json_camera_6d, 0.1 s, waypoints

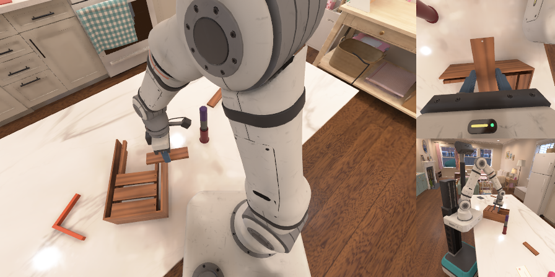R -146 54 647, 3 64 76, 18 75 -64, 43. Base. Head 0 58. Camera 759, 0 -53 -85
{"arm": {"position": [-0.146, 0.054, 0.647], "rotation": [0.984, -0.154, 0.093, 0.178, 0.749, -0.639], "gripper": 0.043}, "base": [0.000, 0.000, 0.000], "head": [0.001, 1.010]}

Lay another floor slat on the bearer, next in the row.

{"arm": {"position": [-0.177, 0.058, 0.646], "rotation": [0.983, -0.151, 0.103, 0.182, 0.749, -0.637], "gripper": 0.033}, "base": [0.000, 0.000, 0.000], "head": [0.001, 1.010]}
